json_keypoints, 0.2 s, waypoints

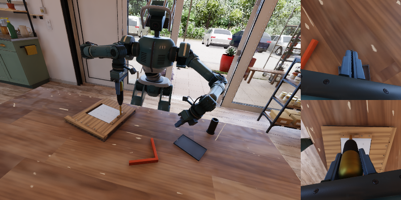R 472 -105 207, 1 -1 -100, 100 -1 1, 36. L 507 241 80, -15 -49 -86, -64 71 -29, 2. Base. Camera 1106 177 563, -85 -14 -51, -21 97 8
{"right": {"points": [470.9, -104.6, 326.9, 443.8, -105.2, 206.8, 499.5, -105.5, 207.1]}, "left": {"points": [524.8, 299.7, 183.2, 499.8, 249.1, 76.7, 513.8, 233.7, 83.0]}, "base": [0.0, 0.0, 0.000]}

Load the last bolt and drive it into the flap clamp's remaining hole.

{"right": {"points": [470.6, -105.4, 322.0, 460.9, -105.8, 202.0, 481.2, -105.9, 202.1]}, "left": {"points": [511.0, 273.8, 172.6, 479.2, 200.2, 82.7, 493.6, 188.2, 89.7]}}
